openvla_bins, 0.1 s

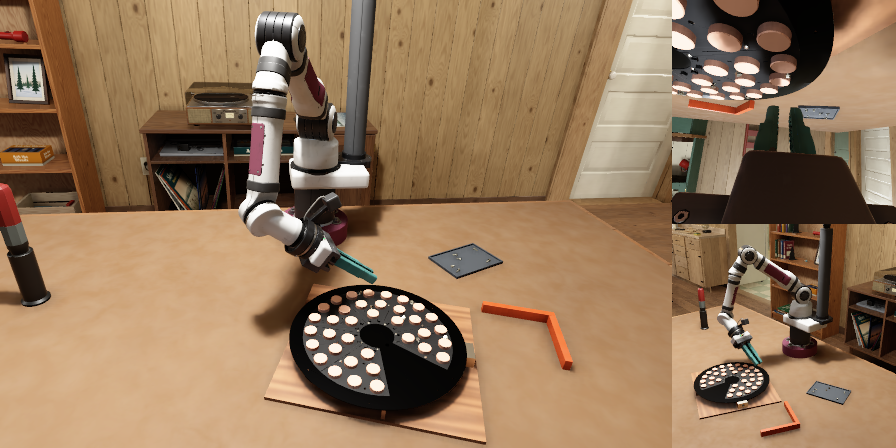R 61 96 803, 75 46 48, -27 -45 85, 10. Camera 520, 4 -89 -46

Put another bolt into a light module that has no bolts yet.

139 127 131 143 118 138 32
